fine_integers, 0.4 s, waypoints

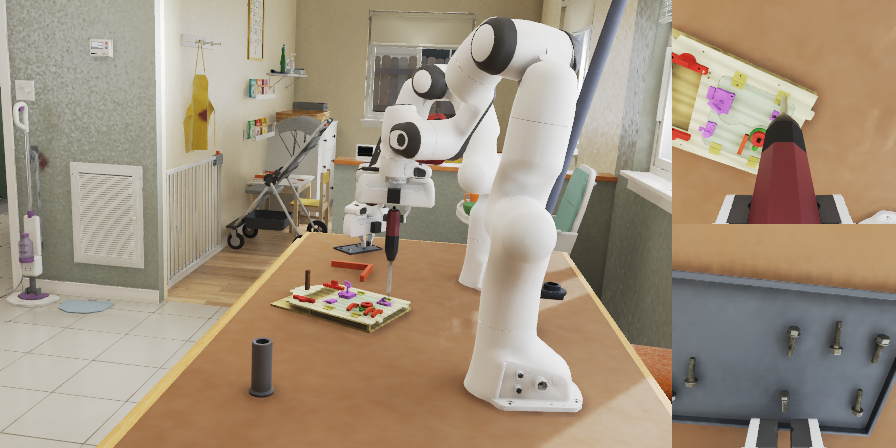R 447 -626 29, -1 1 -100, -60 -80 0, 7. L 320 -56 245, 0 0 -100, -100 0 0, 34. Camera 208 1623 590, 15 -96 -22, -99 -16 4
44724,-62640,2937,-29738,9951,163,741,32024,-5597,24501,-22220,22186,-63,3417

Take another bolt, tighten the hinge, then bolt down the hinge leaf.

44558,-62649,1888,-29739,9942,160,870,31997,-5610,24360,-22228,22187,-64,0
